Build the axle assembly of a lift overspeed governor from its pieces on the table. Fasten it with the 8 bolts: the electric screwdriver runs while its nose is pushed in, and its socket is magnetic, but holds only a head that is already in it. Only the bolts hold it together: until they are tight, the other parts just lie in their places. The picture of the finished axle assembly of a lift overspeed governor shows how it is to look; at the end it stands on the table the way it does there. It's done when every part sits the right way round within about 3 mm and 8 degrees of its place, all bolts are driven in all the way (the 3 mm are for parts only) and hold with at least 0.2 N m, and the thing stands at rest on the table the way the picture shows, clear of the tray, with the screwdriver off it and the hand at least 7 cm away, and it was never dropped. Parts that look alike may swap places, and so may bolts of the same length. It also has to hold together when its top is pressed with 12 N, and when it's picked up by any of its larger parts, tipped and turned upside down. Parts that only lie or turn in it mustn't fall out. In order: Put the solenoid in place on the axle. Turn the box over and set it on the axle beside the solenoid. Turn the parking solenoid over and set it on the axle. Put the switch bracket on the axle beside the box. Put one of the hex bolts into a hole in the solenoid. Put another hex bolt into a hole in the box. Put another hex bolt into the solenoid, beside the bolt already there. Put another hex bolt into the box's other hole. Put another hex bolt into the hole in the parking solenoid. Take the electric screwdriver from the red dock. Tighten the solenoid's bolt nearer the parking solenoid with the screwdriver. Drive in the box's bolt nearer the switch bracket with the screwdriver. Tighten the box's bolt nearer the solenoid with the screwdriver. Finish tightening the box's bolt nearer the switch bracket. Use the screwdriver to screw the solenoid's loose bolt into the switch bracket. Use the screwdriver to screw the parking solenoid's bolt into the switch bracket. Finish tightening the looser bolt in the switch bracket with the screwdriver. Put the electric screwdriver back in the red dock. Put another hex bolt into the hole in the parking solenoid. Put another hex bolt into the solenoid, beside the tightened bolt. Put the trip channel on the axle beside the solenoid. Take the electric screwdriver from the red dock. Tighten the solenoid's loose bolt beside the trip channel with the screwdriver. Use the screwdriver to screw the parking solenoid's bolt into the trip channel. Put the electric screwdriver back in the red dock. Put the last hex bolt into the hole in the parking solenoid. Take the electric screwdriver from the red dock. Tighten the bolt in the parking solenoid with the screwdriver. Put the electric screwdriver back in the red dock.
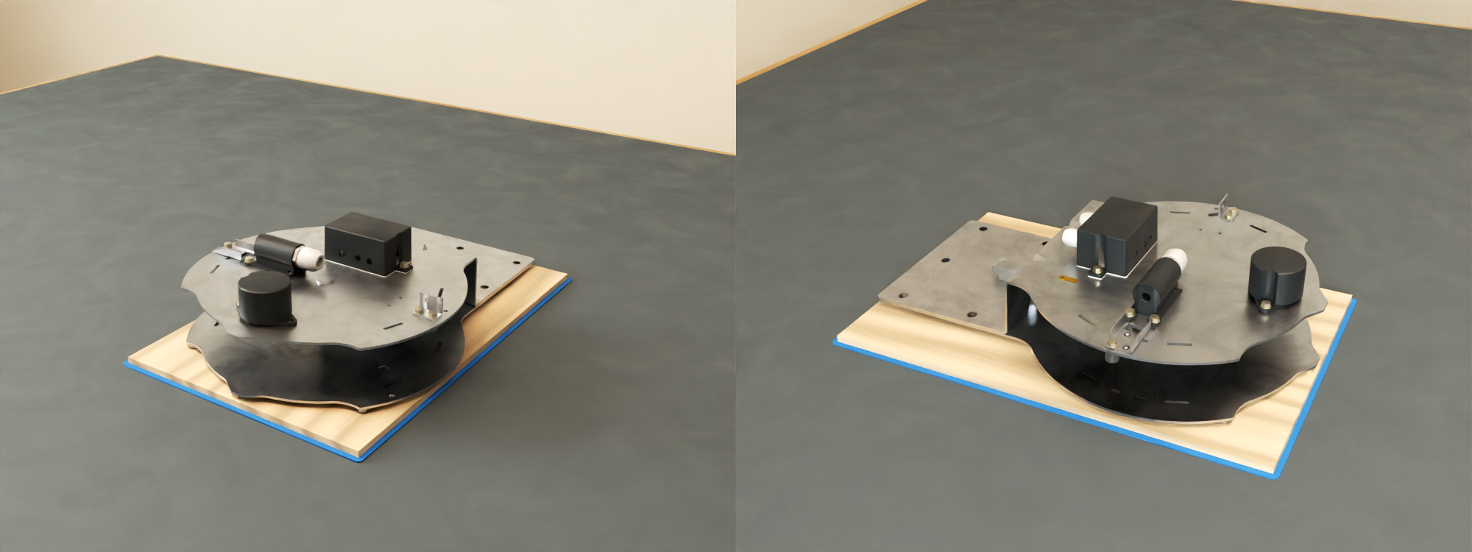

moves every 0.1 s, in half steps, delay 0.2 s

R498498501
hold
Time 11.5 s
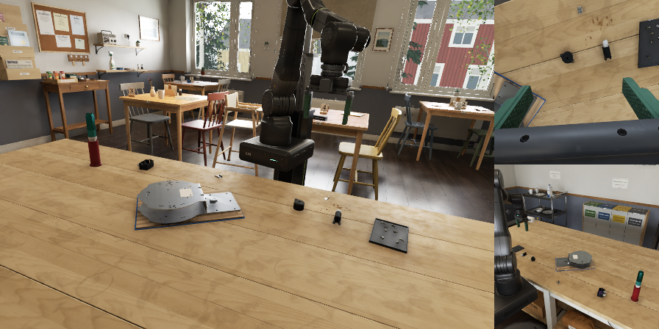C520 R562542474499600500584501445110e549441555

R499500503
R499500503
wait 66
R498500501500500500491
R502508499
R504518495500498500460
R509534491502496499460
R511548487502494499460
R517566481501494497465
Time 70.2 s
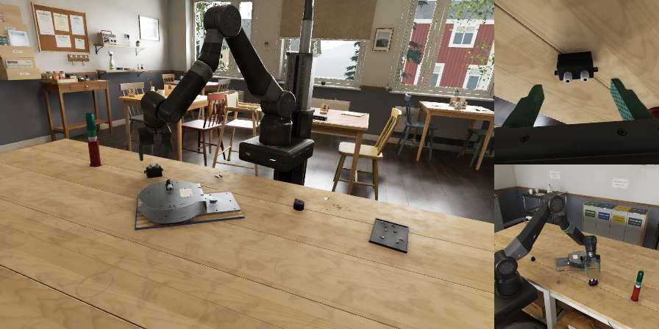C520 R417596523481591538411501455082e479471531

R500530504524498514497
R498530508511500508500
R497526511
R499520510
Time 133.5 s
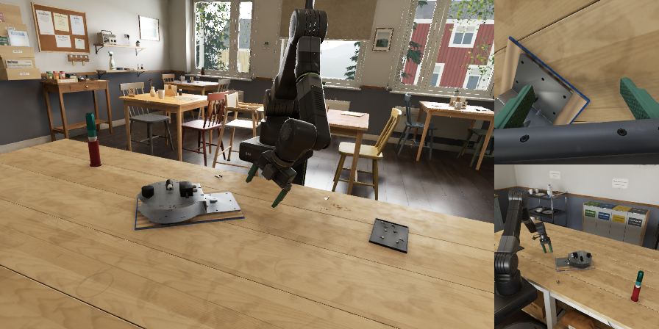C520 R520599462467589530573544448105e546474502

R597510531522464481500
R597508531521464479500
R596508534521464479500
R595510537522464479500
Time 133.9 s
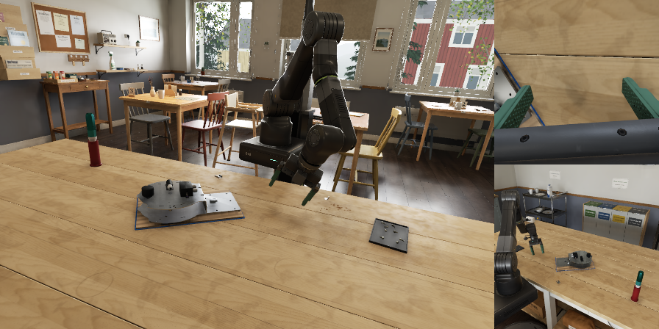C520 R541602469470589536589539478110e559475503

R592510538522464479500
R590508539522464479500
R589508542522464479500
R589510542522464479500
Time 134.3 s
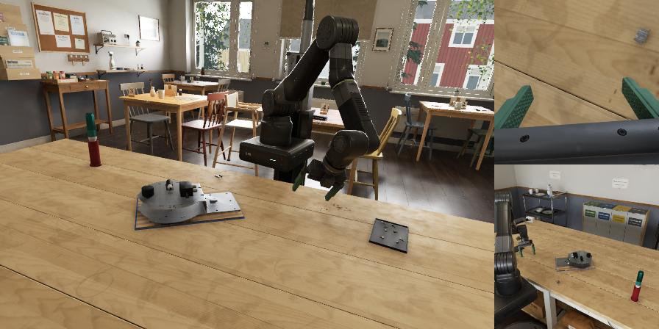C520 R562604476473586542596526509110e570478505

R583510539519468480500
R567506534516474484500
R548504529514480488500
R533504518509486491500
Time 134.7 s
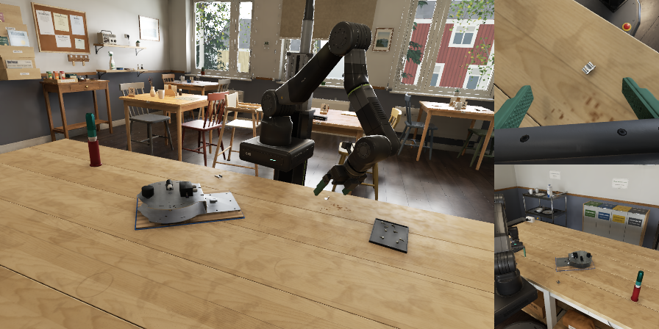C520 R580606484473583549593508537110e582481508

R520502512506492494500
hold
hold
hold
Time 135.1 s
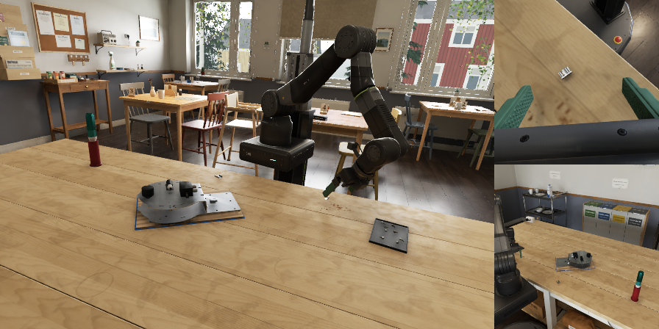C520 R587607488473581552589500545110e587483510

hold
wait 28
R498498501499498498500
R498498501500494496500
R496498502500486491460
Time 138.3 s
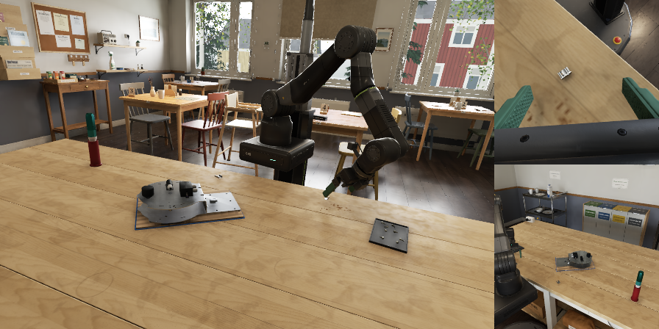C520 R587607488473581552589500545110e587483509

R494498501499478485460
R493498499499470478460
R493498499499460473500
R491498500499450469460
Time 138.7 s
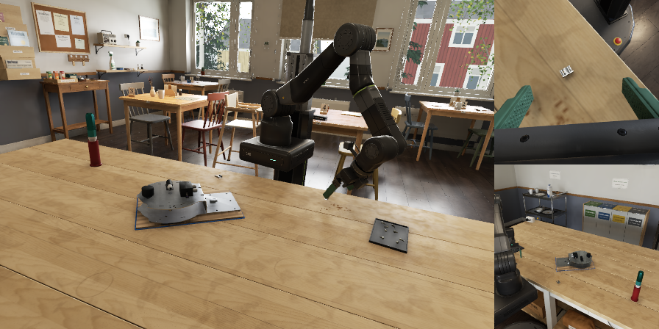C520 R586607488475584548582493556102e587481511

R491498500497446465460
R488498500499446464500
R490496499499446464500
R490496499499446464500
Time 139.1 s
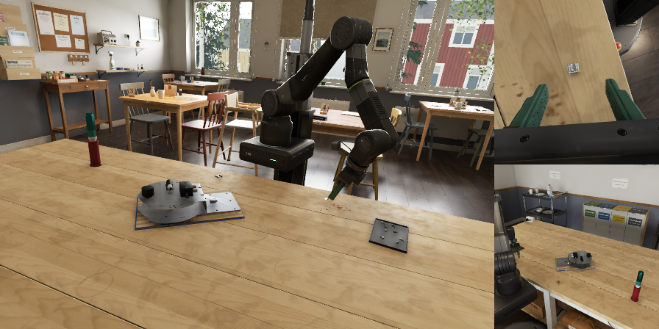C520 R584607487480590539553477582070e584476513

R491496500498446462500
R491496500498444462500
R492496502499444464500
R492496502499446464500
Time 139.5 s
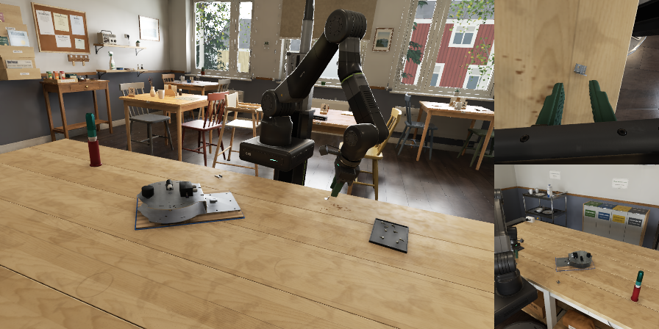C520 R582606487491594532509469595030e579472515

R493496504500446463500
R493494504499446464500
R491494505499444464500
R491496505499444464500
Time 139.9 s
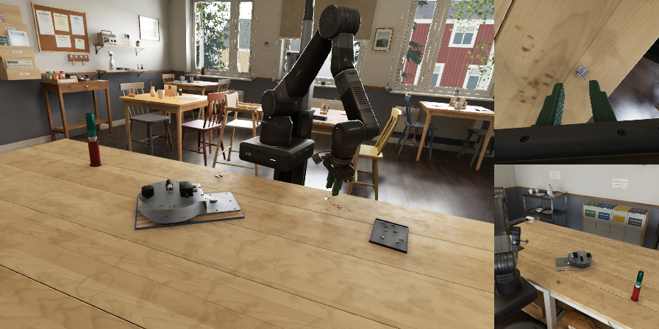C520 R581606487504595531462473589030e574469515

R491498505499446464500
R494502506500452466500
R497510506499460473500
R498516508498472480500
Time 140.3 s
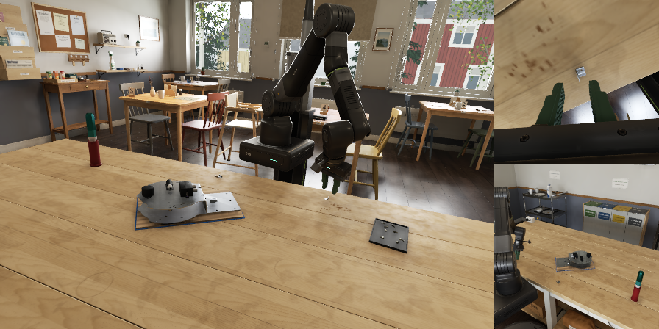C520 R580605488516593534425489566030e568468513

R499518507499486489500
R499518507
R501514506
R500510504500500500500
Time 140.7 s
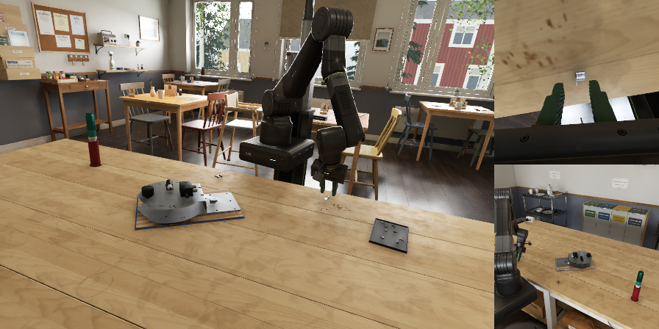C520 R579609489521591537414499552030e567471510

hold
hold
hold
hold
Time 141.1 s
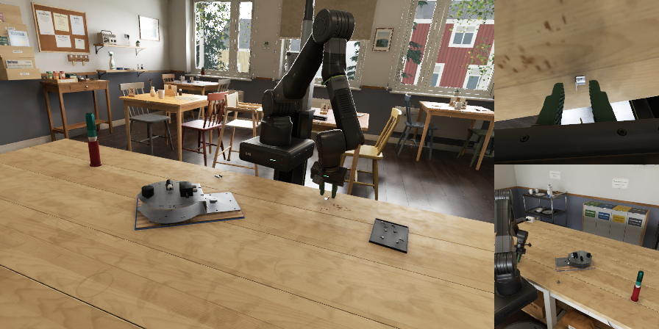C520 R580611490521591537414499552030e567473508

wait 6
R501500502
R502504504498500501500
R502510504498502501500
R501514506499502503500
R501514506
R501512506
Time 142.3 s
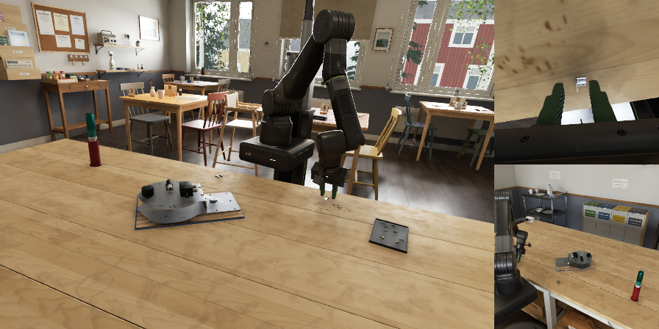C520 R580612490521591536415499552030e568473508

R500510504
hold
R501504502
hold
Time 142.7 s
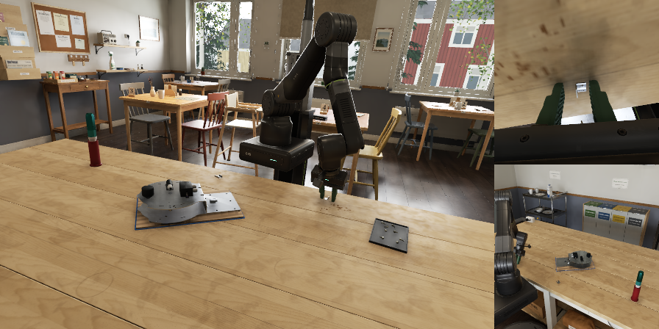C520 R580615491520591536415498552030e569475507

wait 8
R499502503
R499500503
R501498502
hold
hold
R499498503500500500494
hold
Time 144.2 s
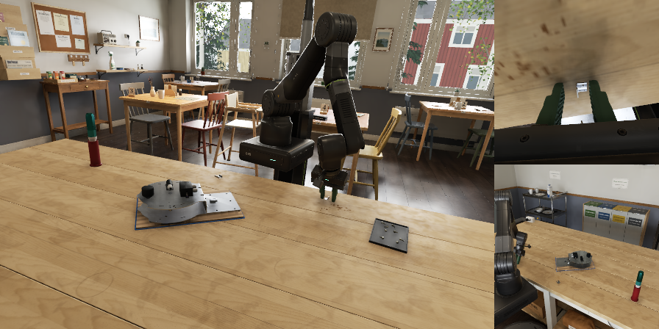C520 R581615491520591536415498552030e569475507

hold
hold
R498498501498500501494
hold
R499498503499500498494
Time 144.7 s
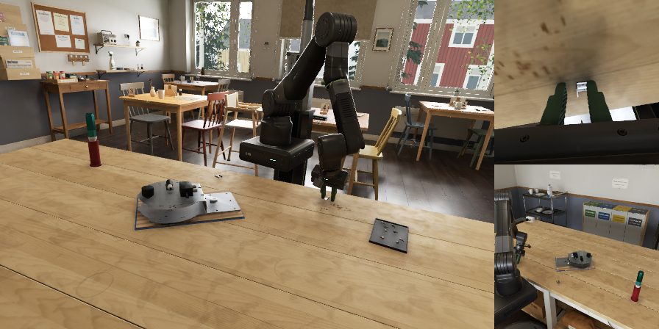C520 R581615491520591536415498552018e569475507

hold
R498500501500500500496
hold
R501498502500500500497
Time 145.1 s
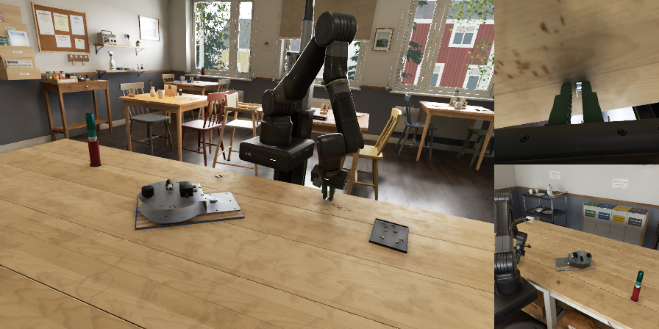C520 R580614491520591535415499552005e569475507

hold
hold
hold
hold
hold
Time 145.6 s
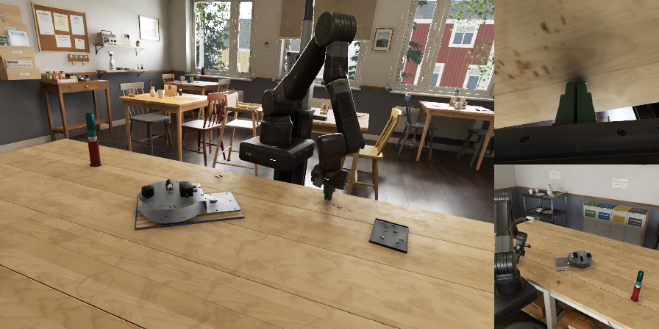C520 R581614491520591536415498552001e569475507

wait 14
R498496501
R498492501
R498484501
R499476503
R500472504503506501500
R500472504508518502500
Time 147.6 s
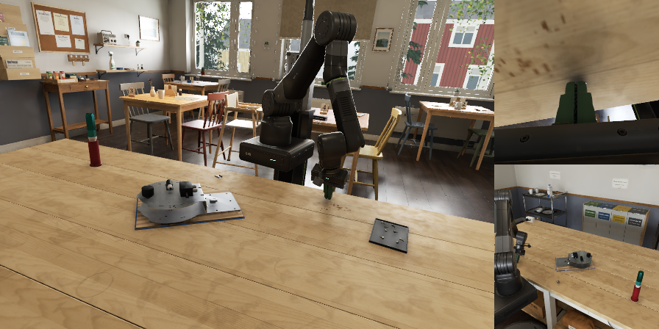C520 R580613491520591535415498552001e569474508

R500474504515534503500
R501480506523550504500
R500484509529558502500
R503488510531560503500
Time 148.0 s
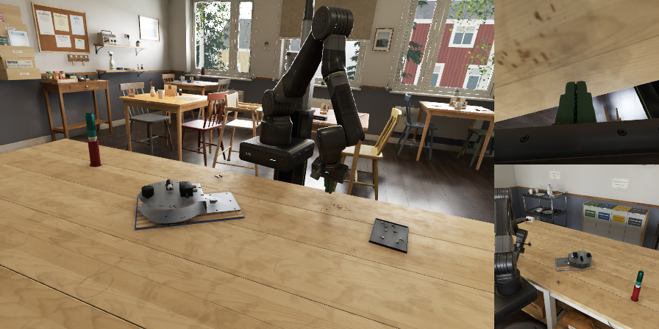C520 R581607491524589538423494563001e566470510

R502490508533562507500
R504492507533560507500
R503492505533560507500
R501492506535558506500
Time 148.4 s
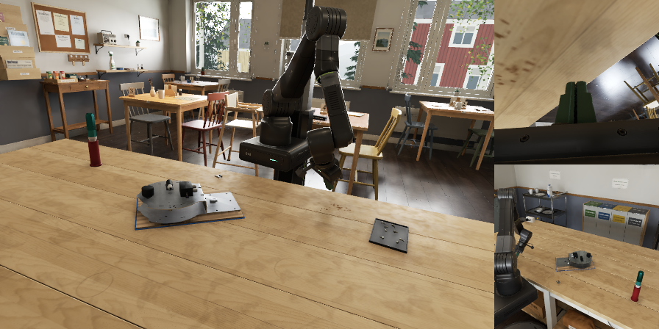C520 R581605493539581543458474587001e561471507

R501492506537558505500
R503494505537558505500
R503494505538556507500
R501494506540556506500
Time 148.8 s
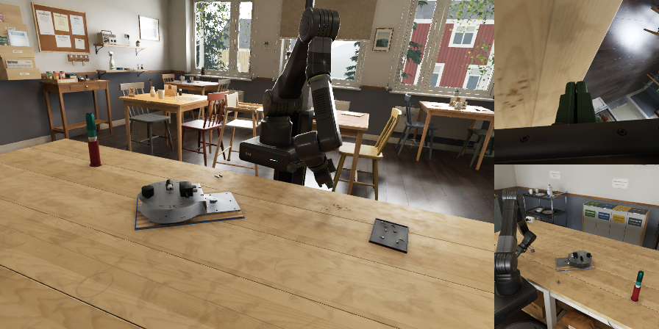C520 R582603494554572543499450586001e555473504

R500494504540556503500
R502494504540554503500
R502494504540554503500
R502496504542554502500
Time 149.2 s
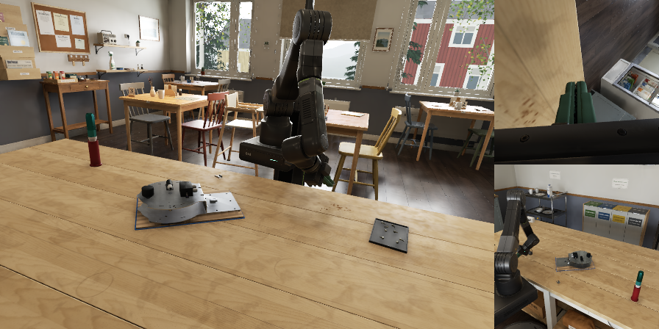C520 R582602495569563536534428561001e548475502

R499498503544554501500
R499498503543552499500
R499498503543552499500
R499498503545552498500
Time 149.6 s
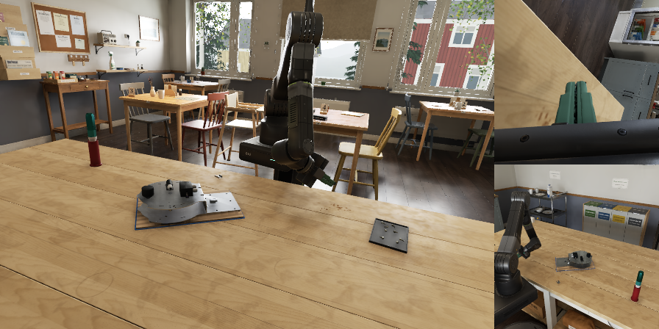C520 R583602495580555525552416517001e543477499

R498498501545552496500
R498500501545550494500
R498500501545550494500
R498500501545550494500
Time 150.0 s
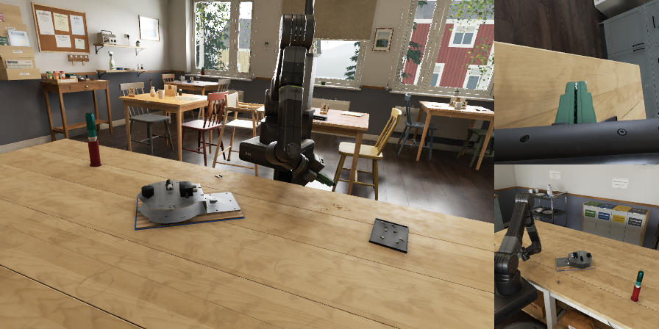C520 R583602495587548509548418468001e536479498

R496502502545550491500
R496504500544550489500
R496504500543552488500
R496502500545552487500
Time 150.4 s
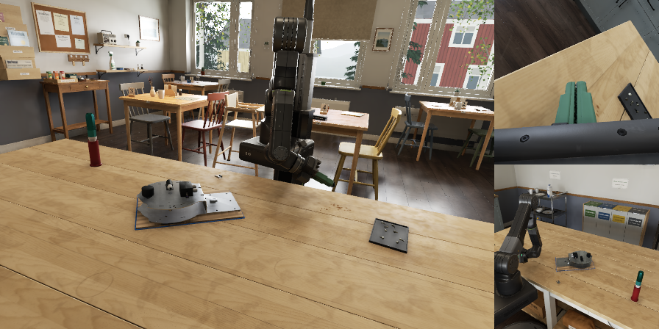C520 R583602495590543491525435429001e531482496

R494504501544550485500
R494506501543550483500
R494508501540550482500
R496510502538548481500
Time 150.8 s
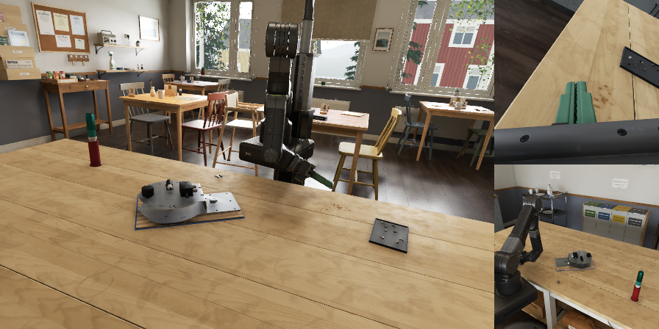C520 R582603494586541471488462408001e526486494

R496514502533540484500
R495518503524530489500
R496520502514520492500
R498520501
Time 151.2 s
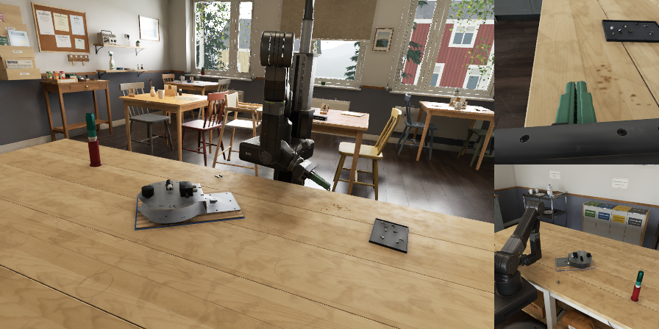C520 R581606494579542454453493412001e523492490

R499516503
R499510503
R499506503
hold
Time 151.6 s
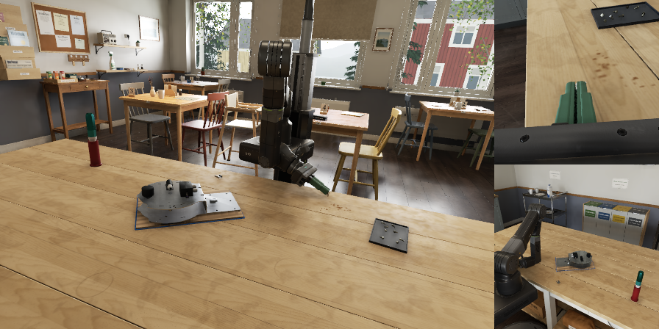C520 R581610494576542450445500416001e522499487

hold
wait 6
R501500502
R501504502
R501506502
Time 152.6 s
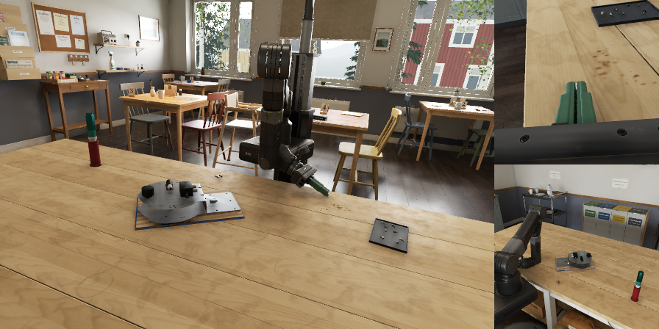C520 R580611494576542450445500416001e522500486

R501508502
R499506503
R499504503
hold
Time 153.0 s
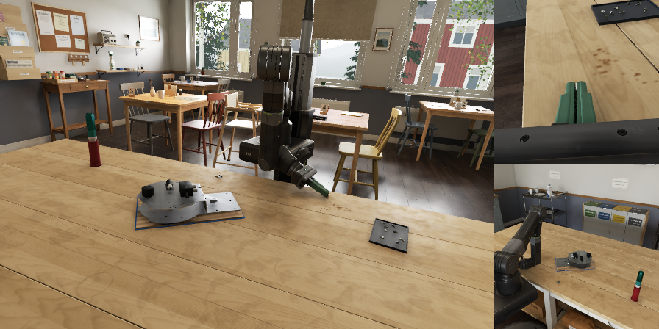C520 R581612494576542450445500416001e522502486

hold
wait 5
R501500502502500499510
hold
hold
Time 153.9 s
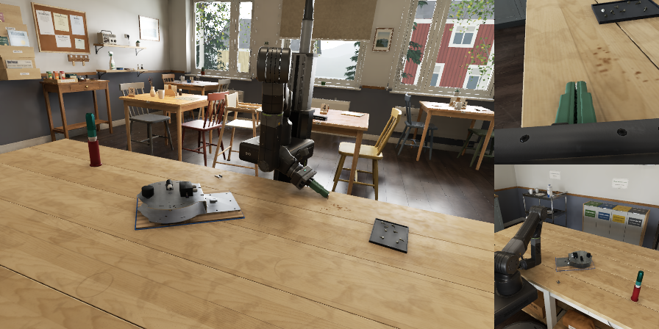C520 R581613494576542450445500416001e522503485

hold
hold
hold
hold
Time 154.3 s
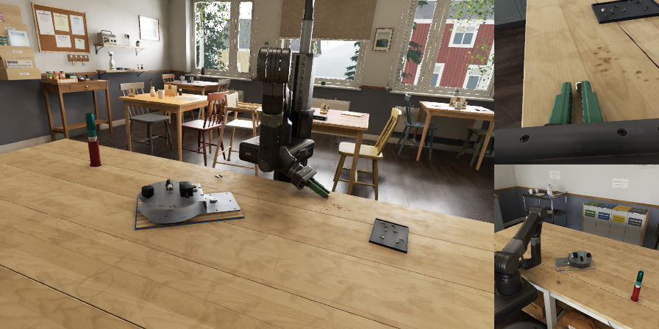C520 R581613494576542450445501416011e522503485

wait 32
R496496502
R494494506
R492488507
R491482509
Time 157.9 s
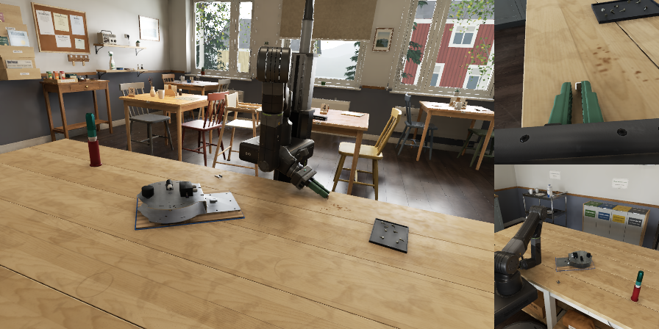C520 R580612494576542450445501416011e522503485

R491474509496496502500
R490470508491490505500
R493468504480480509500
R499470503466466512500
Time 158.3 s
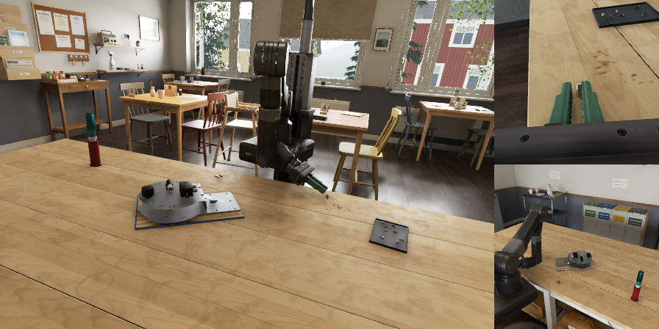C520 R578608495577542451447499415011e519499488

R504474500456456515505
R506478499451452515500
R505482497450452516503
R504484498449452515500
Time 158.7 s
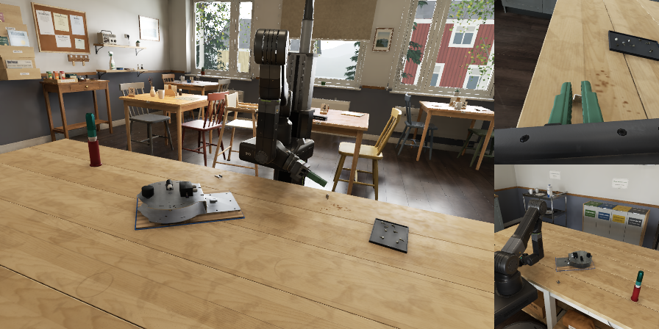C520 R578603495584538462472471409011e519490492

R504484498449452512504
R504486498448452510500
R504488498448454508504
R504490500448454508500
